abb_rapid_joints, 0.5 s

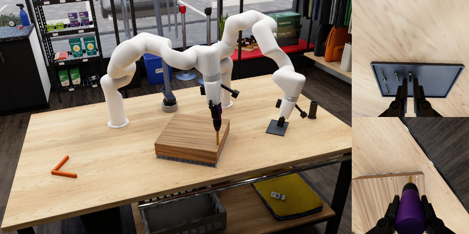R joints 30 37 13 61 -7 76 -10, 588 81 269, 8 9 -99, 78 -63 1, 36. L joints -24 16 -4 130 8 45 16, 431 514 38, -13 -16 -98, 77 -64 0, 10. Camera 1753 -376 946, -85 20 -49, 26 96 -6
T_ROB_R: MoveAbsJ [29.7,36.8,13.1,61.1,-7.2,76.2,-9.9], vmax, fine, tool0;
T_ROB_R: g_MoveTo 36.4;
T_ROB_L: MoveAbsJ [-24.0,16.2,-4.3,129.8,8.0,45.4,16.1], vmax, fine, tool0;
T_ROB_L: g_MoveTo 10.0;

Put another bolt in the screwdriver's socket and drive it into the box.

T_ROB_R: MoveAbsJ [29.8,37.3,12.9,61.7,-7.2,76.0,-9.2], vmax, fine, tool0;
T_ROB_R: g_MoveTo 0.0;
T_ROB_L: MoveAbsJ [-24.1,17.3,-4.1,130.0,8.2,44.1,15.6], vmax, fine, tool0;
